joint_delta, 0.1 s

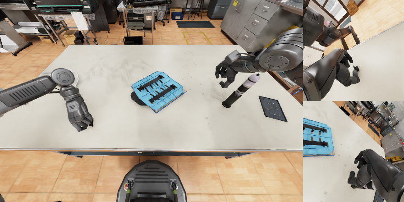R joints 92 69 -66 119 68 -81 48, 499 -298 933, 0 0 -100, 100 0 0, 16, tips 17 26 106, 17 69 108, 6 43 74, -10 40 66, -21 39 60. L joints 89 67 -88 103 117 -102 -127, 359 321 789, 2 -8 -100, 95 30 0, 16, tips 18 -25 107, 17 -68 108, 6 -44 74, -10 -41 66, -22 -39 60. Torso joints 181. Base. Camera 156 1 1252, 59 1 -81, 1 -100 0

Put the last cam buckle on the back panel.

R500500500500500500500501t500500500m500500500r500500499l500500500 L495507503500505507486499t500499500i500500500m500500500r500500500l500500500 B500500500
